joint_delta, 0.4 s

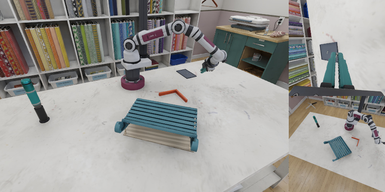R joints -50 62 64 17 91 111, 177 464 94, -66 27 -71, 68 -20 -71, 6. Camera 926 -336 564, -75 35 -56, 42 91 0

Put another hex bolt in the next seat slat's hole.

R639450610662422281494
